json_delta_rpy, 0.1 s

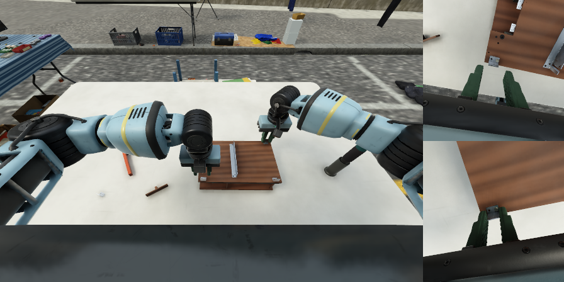R 567 -239 102, 1 -1 -100, 1 100 -1, 20. L 391 31 147, 0 0 -100, -1 -100 0, 34. Base. Camera 155 0 611, 62 0 -78, 0 -100 0

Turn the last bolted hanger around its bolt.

{"right": {"position": {"x": -0.5, "y": -0.2, "z": 0.1}, "rotation": {"roll": 0.0, "pitch": -0.2, "yaw": -0.1}, "grip": 0.30}}
